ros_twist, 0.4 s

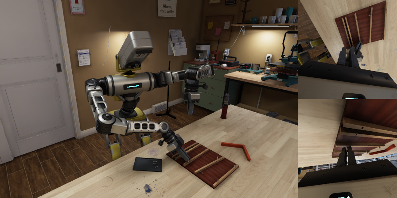R 478 161 40, 49 48 -73, -70 71 0, 6. L 387 223 258, 0 0 -100, 97 -26 0, 11. Base. Camera 1121 -346 679, -85 38 -36, 41 91 0

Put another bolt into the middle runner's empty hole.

right_twist: {linear: {x: 0.001, y: 0.000, z: -0.008}, angular: {x: 0.00, y: 0.00, z: 0.00}}
right_gripper: {position: 0.000}
left_twist: {linear: {x: 0.000, y: 0.000, z: 0.000}, angular: {x: 0.00, y: 0.00, z: 0.00}}
left_gripper: {position: 0.011}
cmd_vel: {linear: {x: 0.000, y: 0.000}, angular: {z: 0.000}}
